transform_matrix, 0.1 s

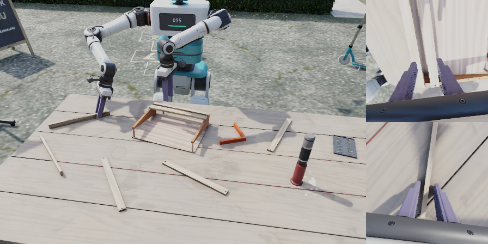R 555 -359 21, 19 -28 -94, -83 -56 0, 30. L 526 18 146, 0 0 -100, 98 -21 0, 44. Base. Camera 1807 294 875, -82 -13 -56, -16 99 0
right matrix: 0.530 -0.827 0.190 0.555 -0.777 -0.562 -0.282 -0.359 0.339 0.002 -0.941 0.021; gripper: 0.030
left matrix: 0.211 0.978 -0.004 0.526 0.978 -0.211 0.000 0.018 0.000 -0.004 -1.000 0.146; gripper: 0.044
base: 0.000 0.000 0.000

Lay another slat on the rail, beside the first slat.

right matrix: 0.530 -0.826 0.190 0.556 -0.777 -0.563 -0.281 -0.359 0.340 0.002 -0.941 0.016
left matrix: 0.212 0.977 -0.005 0.526 0.977 -0.212 0.001 0.018 0.000 -0.005 -1.000 0.146
